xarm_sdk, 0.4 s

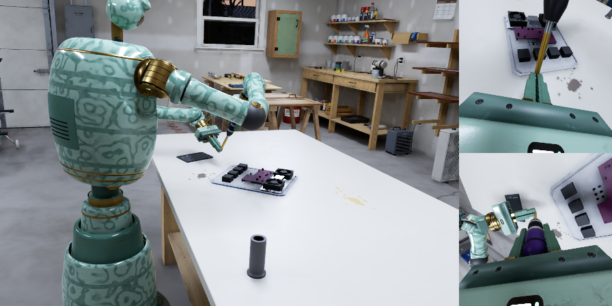R 508 -180 206, 3 50 -87, -6 -86 -50, 32. L 513 -96 83, -6 -82 -56, -100 8 0, 3. Base. Camera -716 -1223 557, 72 63 -28, 66 -75 4
right.set_servo_cartesian([507.5, -179.6, 206.3, -149.9, 0.3, -4.1])
right.set_gripper_position(246)
left.set_servo_cartesian([512.8, -96.5, 83.3, -179.8, -55.8, -94.6])
left.set_gripper_position(20)
base.move(0.0, 0.0, 0.0)

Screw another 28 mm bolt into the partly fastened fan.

right.set_servo_cartesian([507.3, -178.8, 205.6, -149.9, 0.3, -4.1])
right.set_gripper_position(1)
left.set_servo_cartesian([512.7, -97.3, 84.8, -179.7, -56.2, -94.7])
left.set_gripper_position(98)
base.move(0.1, 0.2, 0.0)
